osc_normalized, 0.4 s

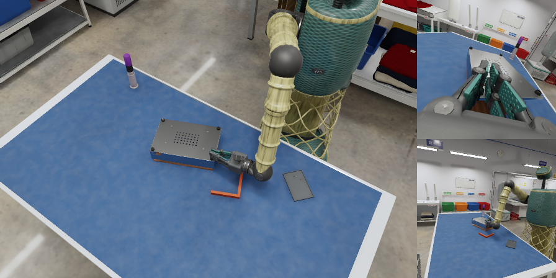R 683 -350 898, -15 -98 -12, -99 15 1, 6. Base. Camera 1462 -102 2132, -56 -20 -81, -32 95 -1

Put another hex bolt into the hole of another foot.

[0.002, -0.002, -0.035, 0.000, 0.000, 0.000, 1.00, 0.000, 0.000, 0.000]
